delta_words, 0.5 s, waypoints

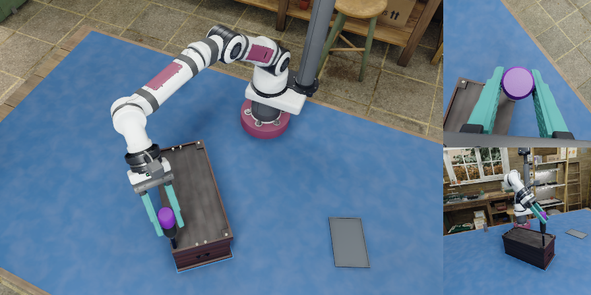R -111 754 322, 27 77 -57, -90 0 -43, 35. Camera 1068, 0 82 57, 100 0 0

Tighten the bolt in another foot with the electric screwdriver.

R up 2 away 1 tipaway 0 close 10
